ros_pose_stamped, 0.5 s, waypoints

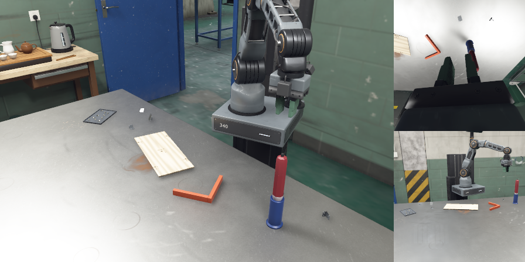R 428 253 1072, -1 -1 -100, 9 100 -1, 26. Base. Camera 1323 465 1477, -77 -43 -47, -48 88 -2
pose: {position: {x: 0.4279, y: 0.2528, z: 1.0719}, orientation: {x: -0.047, y: -0.999, z: 0.003, w: 0.003}}
gripper: {position: 0.0256}
base: {forward: 0.0000, left: 0.0000, turn_left: 0.000}

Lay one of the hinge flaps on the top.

pose: {position: {x: 0.4254, y: 0.2570, z: 1.0716}, orientation: {x: -0.041, y: -0.999, z: 0.003, w: 0.003}}
base: {forward: 0.0000, left: 0.0000, turn_left: 0.002}
